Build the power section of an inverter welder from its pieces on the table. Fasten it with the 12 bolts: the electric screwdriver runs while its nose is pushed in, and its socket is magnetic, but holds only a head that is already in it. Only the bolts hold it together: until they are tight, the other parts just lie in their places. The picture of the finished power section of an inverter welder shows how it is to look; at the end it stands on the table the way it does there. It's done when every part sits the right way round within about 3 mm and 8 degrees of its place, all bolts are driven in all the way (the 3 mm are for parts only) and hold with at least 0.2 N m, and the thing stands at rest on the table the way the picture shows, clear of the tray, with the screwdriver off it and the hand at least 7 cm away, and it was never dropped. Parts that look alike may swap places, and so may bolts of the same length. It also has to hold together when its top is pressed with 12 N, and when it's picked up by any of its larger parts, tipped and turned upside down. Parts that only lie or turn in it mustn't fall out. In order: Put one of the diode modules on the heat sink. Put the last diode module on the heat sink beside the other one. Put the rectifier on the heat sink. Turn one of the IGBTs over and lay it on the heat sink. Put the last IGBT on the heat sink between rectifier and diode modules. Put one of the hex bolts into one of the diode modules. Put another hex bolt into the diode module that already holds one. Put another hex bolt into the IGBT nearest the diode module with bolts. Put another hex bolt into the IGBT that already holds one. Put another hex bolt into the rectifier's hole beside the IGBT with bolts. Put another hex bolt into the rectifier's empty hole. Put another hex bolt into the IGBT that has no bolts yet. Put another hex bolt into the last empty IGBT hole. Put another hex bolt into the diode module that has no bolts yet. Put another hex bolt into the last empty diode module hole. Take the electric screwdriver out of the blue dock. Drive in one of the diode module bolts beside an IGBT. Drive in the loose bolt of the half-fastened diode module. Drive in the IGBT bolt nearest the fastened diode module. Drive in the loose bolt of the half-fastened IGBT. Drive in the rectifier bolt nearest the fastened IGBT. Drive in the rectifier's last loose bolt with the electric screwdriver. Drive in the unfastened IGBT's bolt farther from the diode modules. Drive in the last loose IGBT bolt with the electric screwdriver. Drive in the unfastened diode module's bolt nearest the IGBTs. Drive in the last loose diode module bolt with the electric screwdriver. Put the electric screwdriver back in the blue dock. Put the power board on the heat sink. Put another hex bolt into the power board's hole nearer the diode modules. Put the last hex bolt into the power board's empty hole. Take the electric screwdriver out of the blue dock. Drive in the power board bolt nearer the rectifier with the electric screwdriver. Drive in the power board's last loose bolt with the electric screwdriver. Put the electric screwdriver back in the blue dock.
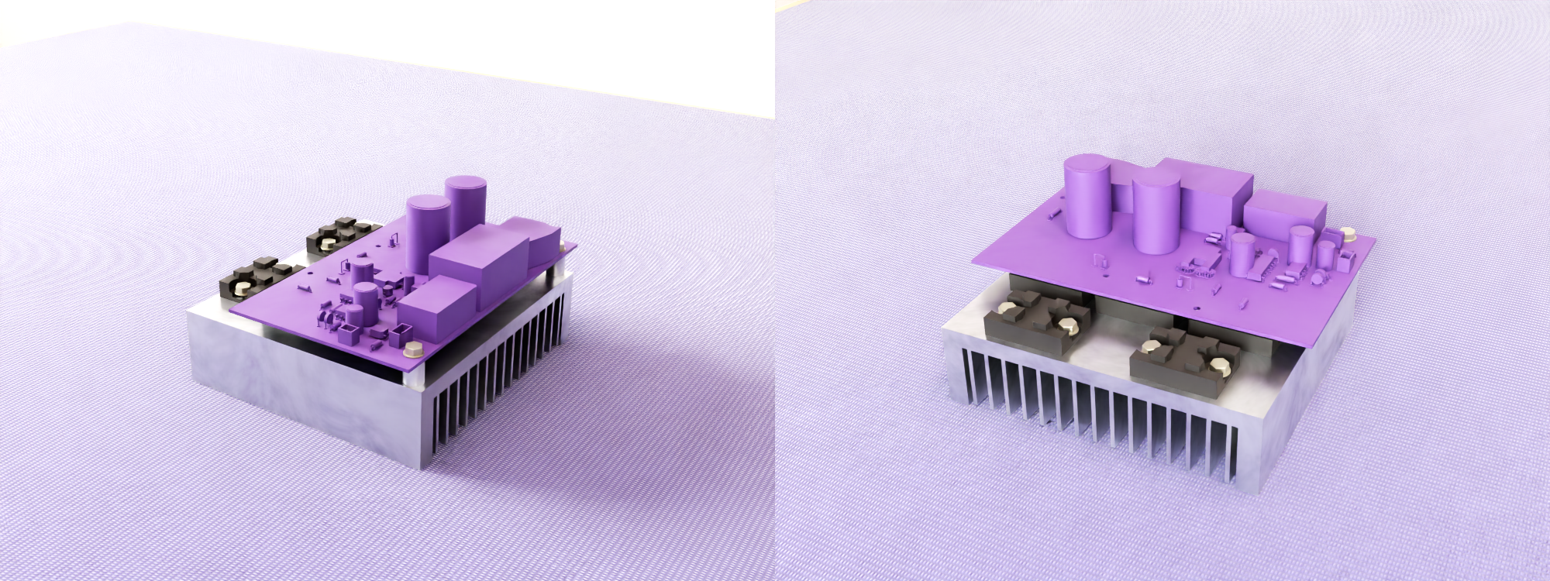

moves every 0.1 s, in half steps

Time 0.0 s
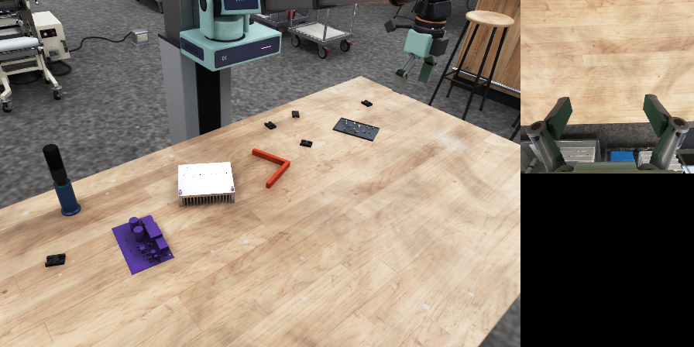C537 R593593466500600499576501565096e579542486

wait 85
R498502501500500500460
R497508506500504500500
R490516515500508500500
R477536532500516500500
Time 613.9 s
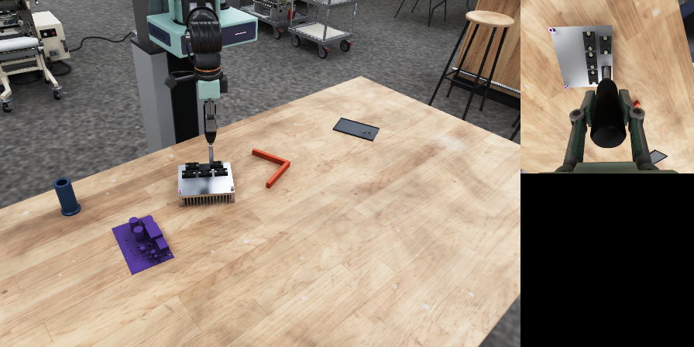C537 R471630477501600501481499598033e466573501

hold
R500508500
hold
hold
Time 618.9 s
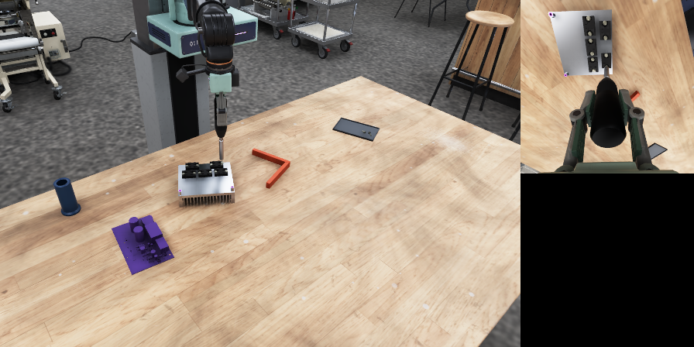C537 R478625478501600501482499598033e471569502

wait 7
R500500500
R500504500
R500510500
R500518500
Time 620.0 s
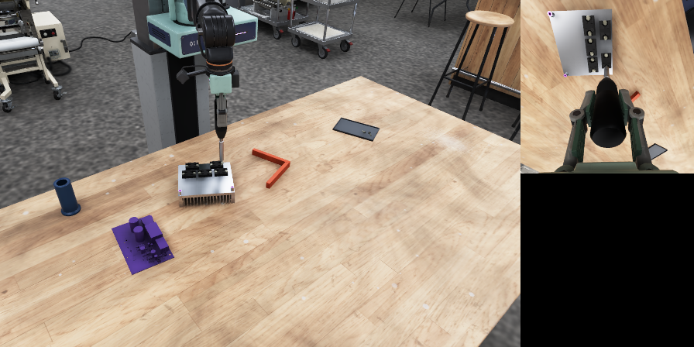C537 R478626478501600501482499598033e472570502

R500524500
R500522500
R500518500
hold
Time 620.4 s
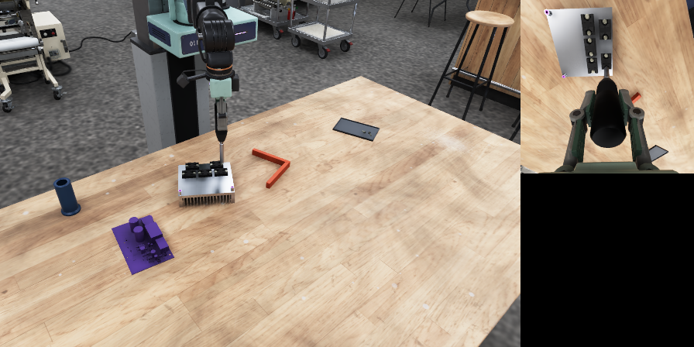C537 R478629478502600501481499598033e471572502

R499510498
R499506498
hold
hold
hold
R500508500
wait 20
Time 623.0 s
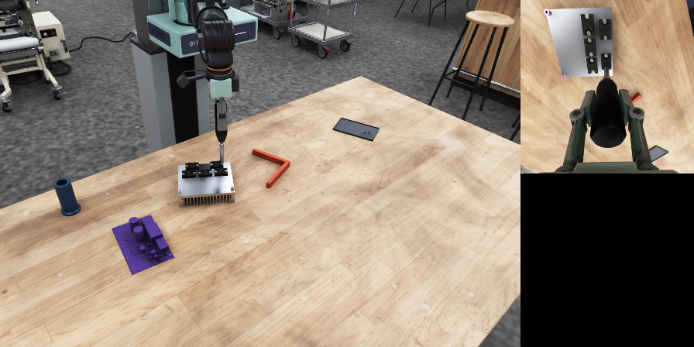C537 R479629478502600501481499598033e471573502

hold
hold
hold
hold
hold
hold
hold
hold
hold
hold
hold
hold
hold
hold
hold
hold
R499510498
R499508498
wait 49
R499502498
R499490498
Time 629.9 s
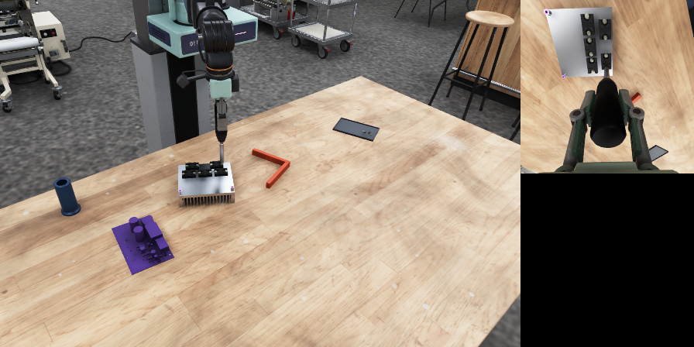C537 R478629478502600501481499598033e471573502

R498470501
R498450501
R503440501
R508442502
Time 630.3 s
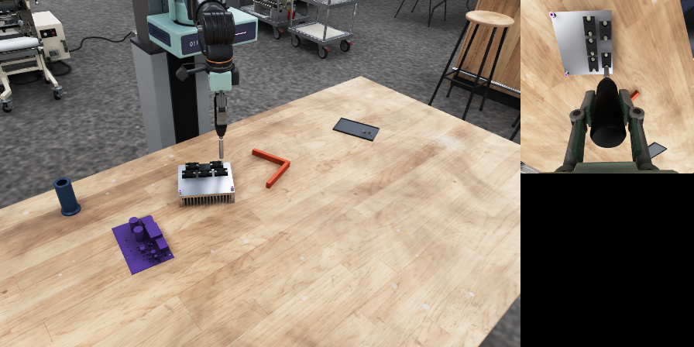C537 R478623478501600501482499598033e471567502

R514460501
R518480504
R515492503
hold
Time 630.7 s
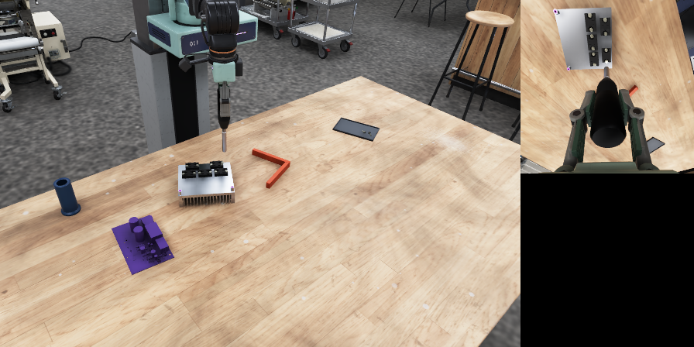C537 R481619478501600501481499598033e474564502

hold
R501498502
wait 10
R497500499
R493506499
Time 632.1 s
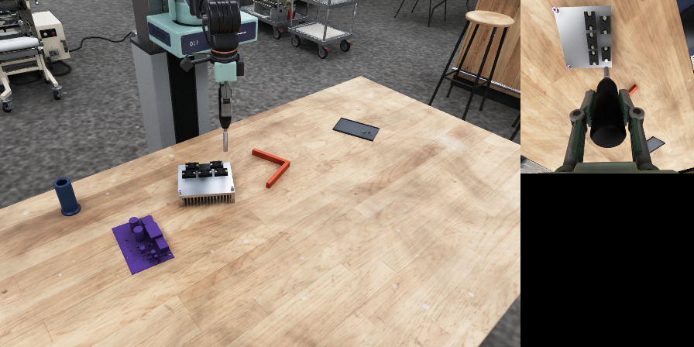C537 R481619479501600501482499598033e474564502

R488516500
R484530500
R484538500
R487536501
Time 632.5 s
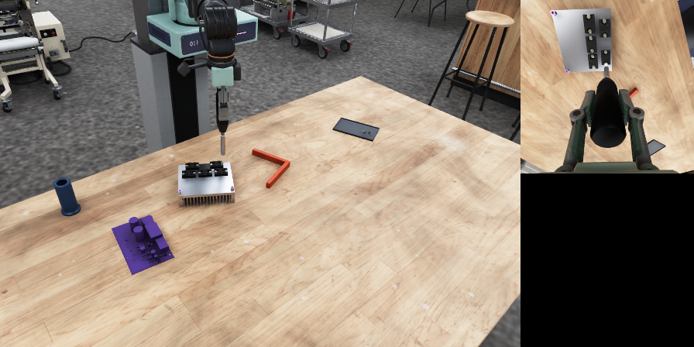C537 R479623478501600501482499598033e472567502

R494526501
R498514501
hold
hold
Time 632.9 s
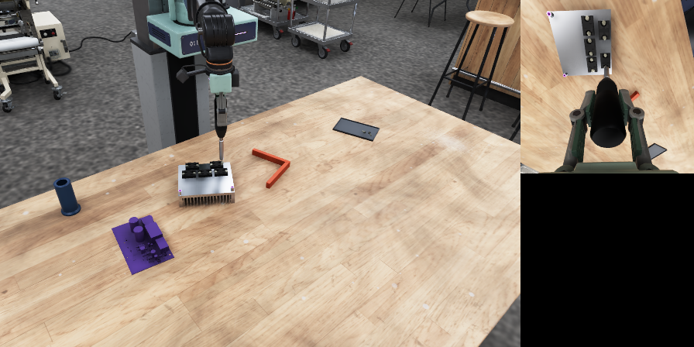C537 R478626479501600501482499598033e471570502

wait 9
R499500498
R501504497
R501506497
R502508499
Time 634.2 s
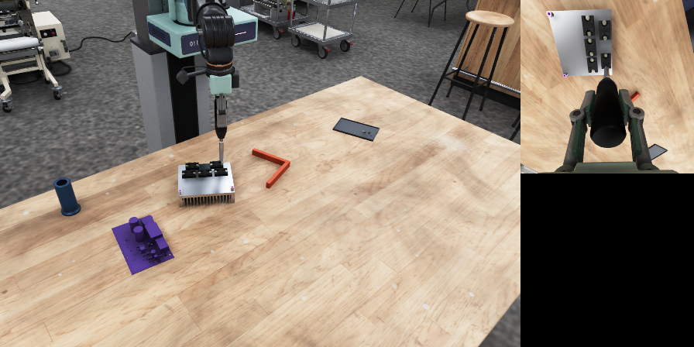C537 R478627478501600501482499598033e471571502

R502508499
R500508500
R500506500
R500504500
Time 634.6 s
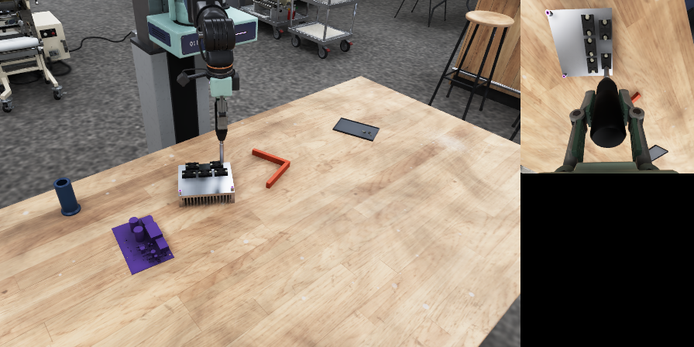C537 R479628478501600501481499598033e472572502

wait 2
R497500499
R496500500
hold
R493500499
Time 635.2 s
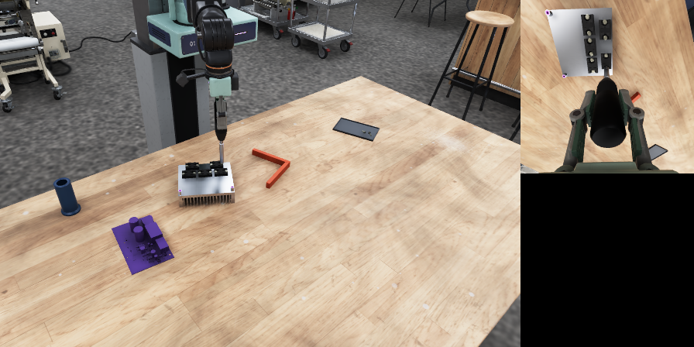C537 R478628478502600501481500598033e471572502

hold
hold
R500500500
hold
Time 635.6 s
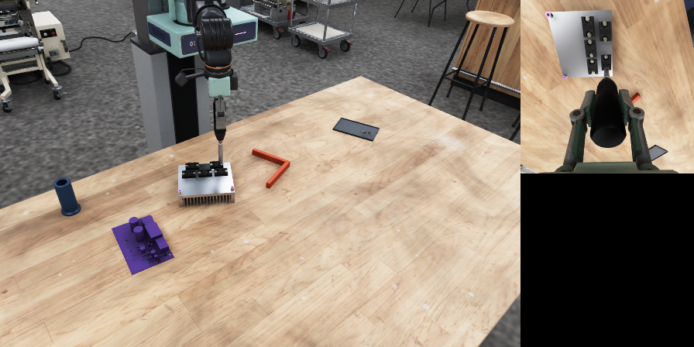C537 R478628478502600501481500598033e471572502

R503500501
R504500500
hold
hold
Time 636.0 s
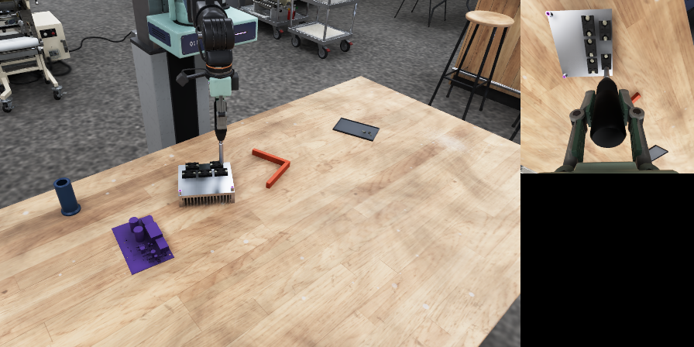C537 R478628478501600501482499598033e471572502

hold
R500500500
hold
hold
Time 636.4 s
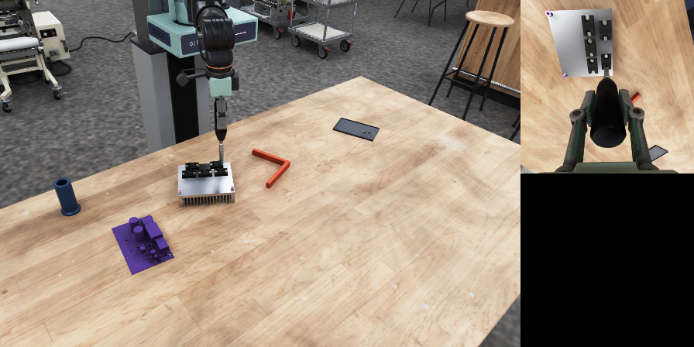C537 R478628478501600501482499598033e471572502

hold
hold
R500502500
R500504500
R500508500
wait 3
R500508500
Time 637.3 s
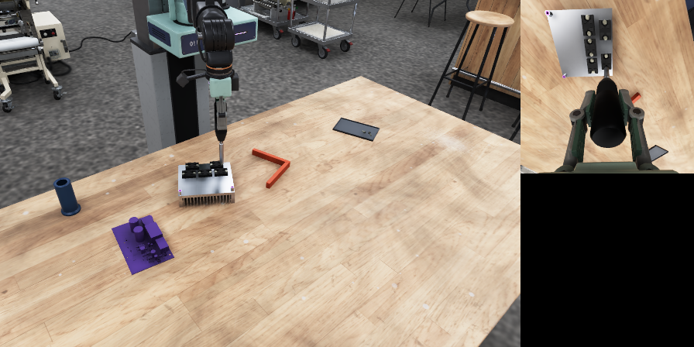C537 R478628478502600501481500598033e471572502

hold
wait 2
R499508498
hold
hold
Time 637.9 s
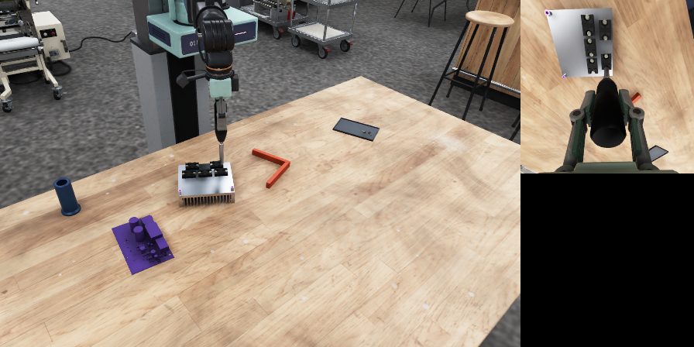C537 R478629478502600501481499598033e471572502

hold
R500508500
hold
hold
R500508500
hold
R499510498
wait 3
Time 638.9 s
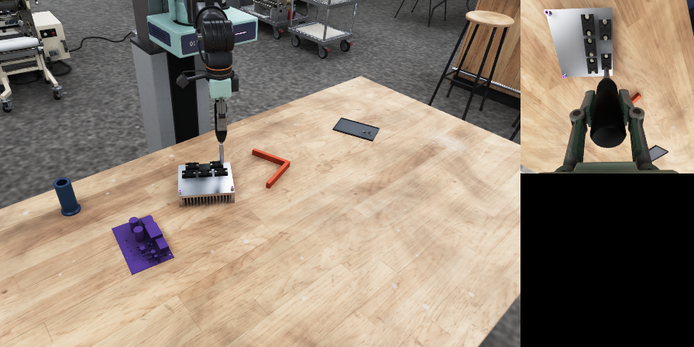C537 R478629478502600501481499598033e471573502

hold
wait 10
R500510500
hold
hold
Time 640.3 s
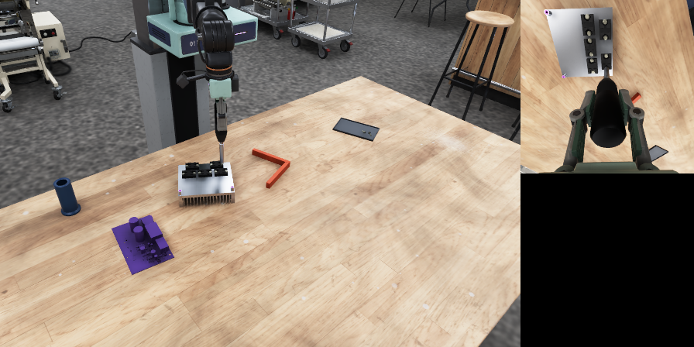C537 R478629478502600501481500598033e471573502

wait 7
R499506498
R499498498
R497484499
R498462501
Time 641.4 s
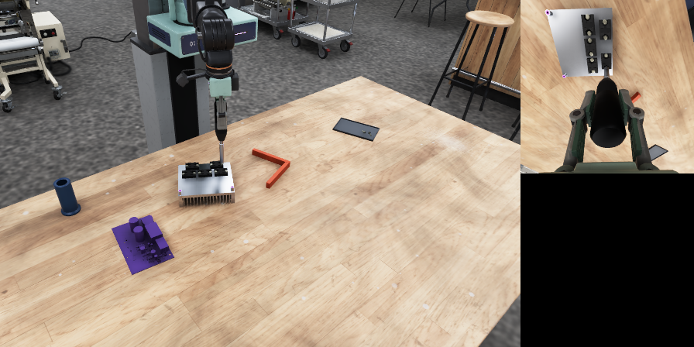C537 R478628478502600501481499598033e471572502

R498448501
R505440502
R511450503
R517468502
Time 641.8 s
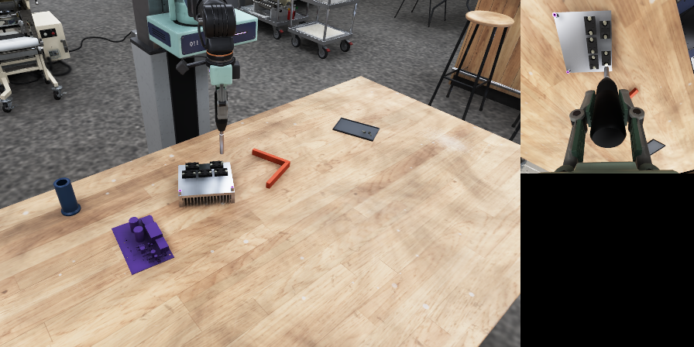C537 R479620478501600501482499598033e472565502

R518484504
R513492502
hold
hold
hold
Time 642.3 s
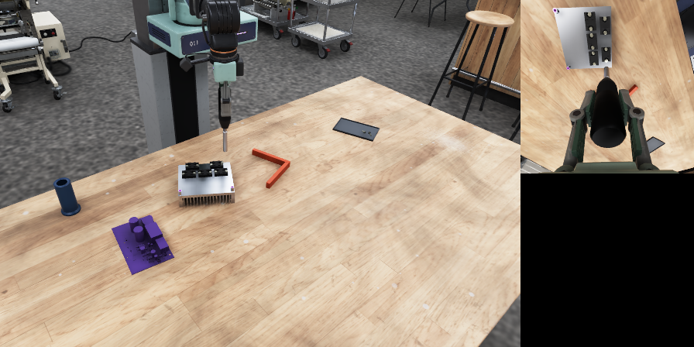C537 R481618479501600501482499598033e474564502

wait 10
R497504499
R493510499
R487524498
R485536497
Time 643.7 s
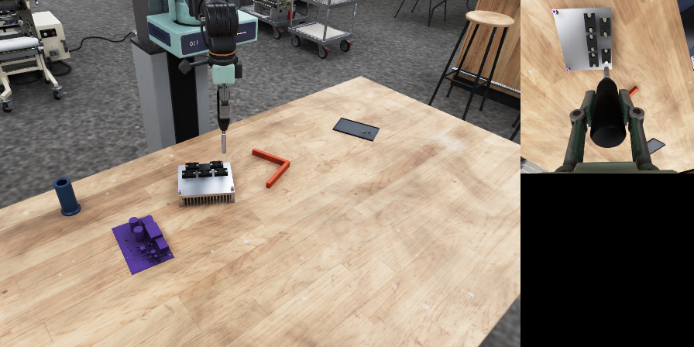C537 R480621478501600501482499598033e473565502

R486538496
R492532498
R497520499
hold
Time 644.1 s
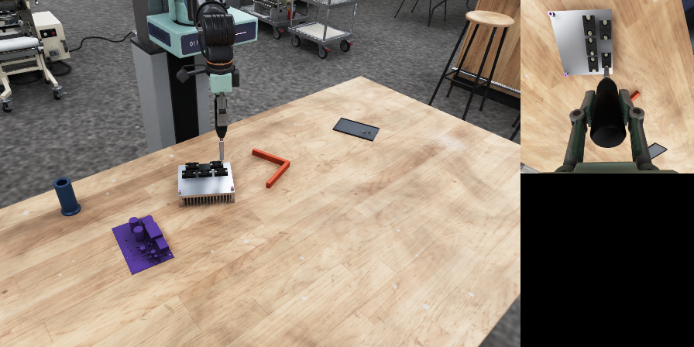C537 R479626478501600501482499598033e472569502

hold
hold
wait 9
R501502502
R501504502
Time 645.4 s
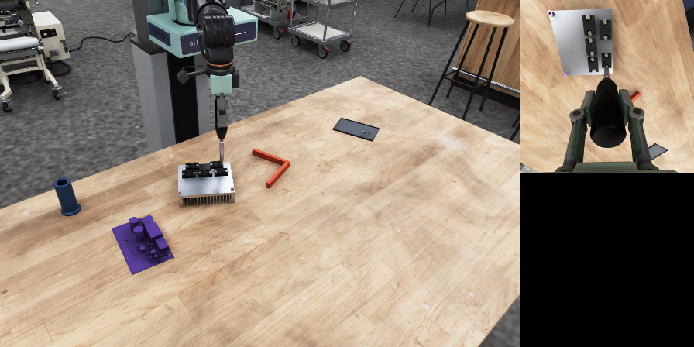C537 R479626478501600501482499598033e472570502

R501508502
R501508502
R500508500
R500506500
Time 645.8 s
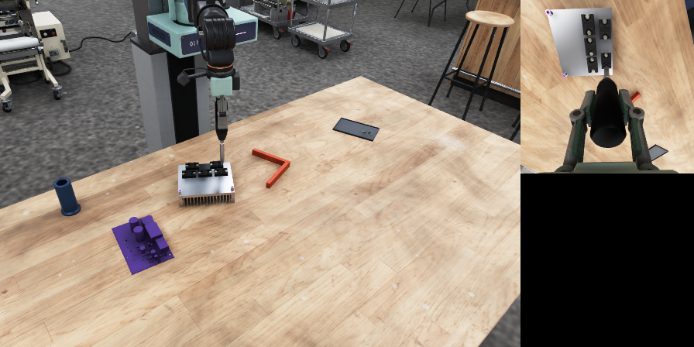C537 R479628478501600501482499598033e472571502

R500504500
hold
R500502500
hold
R498502501
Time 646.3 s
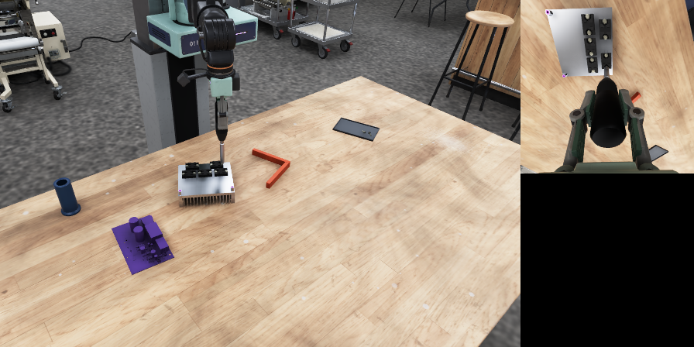C537 R479628478501600501482499598033e472572502

R496502500
R494500501
hold
R496498500
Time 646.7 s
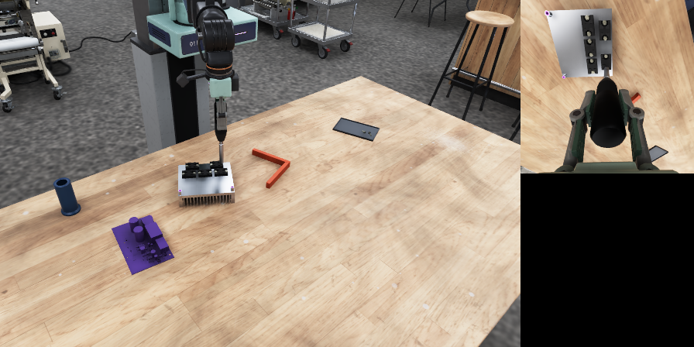C537 R478629478502600501481499598033e471572502

hold
R498500501
R503500501
hold
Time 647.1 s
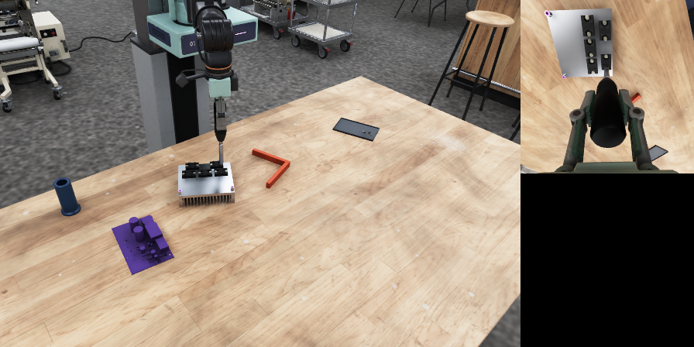C537 R478629478502600501481500598033e471572502

R504502500
hold
hold
R500500500
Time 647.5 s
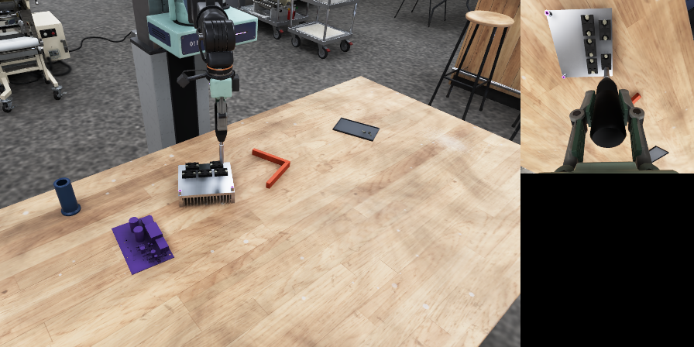C537 R478629478501600501482499598033e472572502

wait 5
R500502500
R500506500
R500508500
hold
R500508500
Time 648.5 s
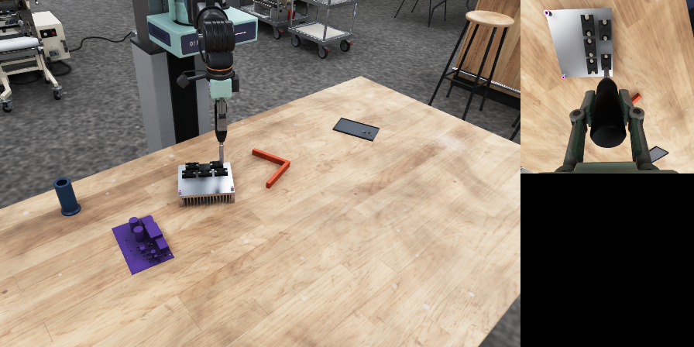C537 R478629478501600501481500598033e471573502

hold
hold
R500508500
hold
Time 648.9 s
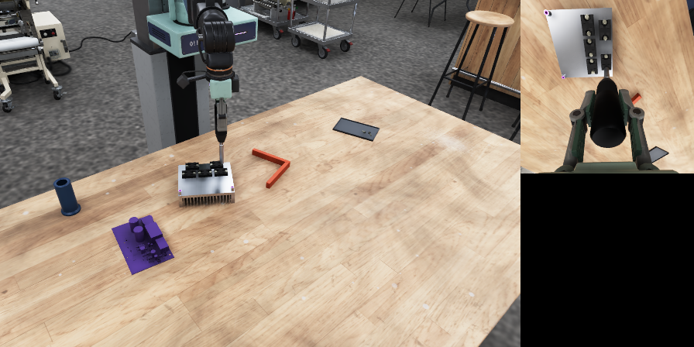C537 R478630478501600501481500598033e471573502

hold
hold
hold
R502508499
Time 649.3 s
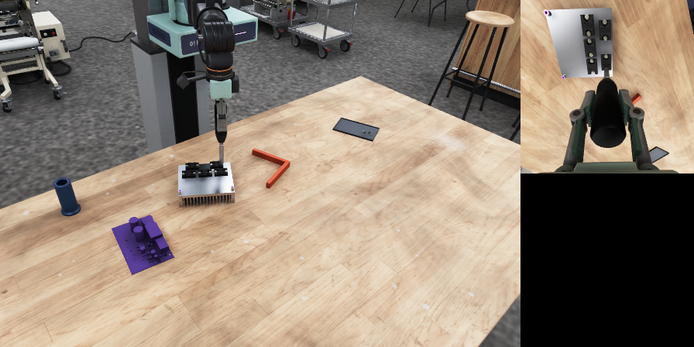C537 R478630478501600501481500598033e471573502

hold
hold
hold
R500508500
